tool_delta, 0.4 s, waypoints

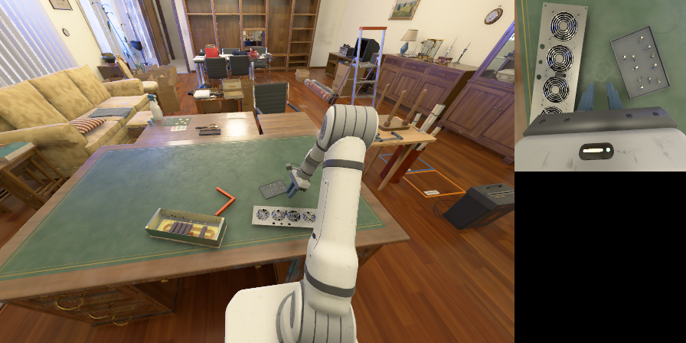R 159 649 567, -40 91 -11, -17 4 99, 23. Base. Camera 709, 0 66 75, 100 0 0

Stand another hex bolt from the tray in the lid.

R560560549494444502500 B500500500
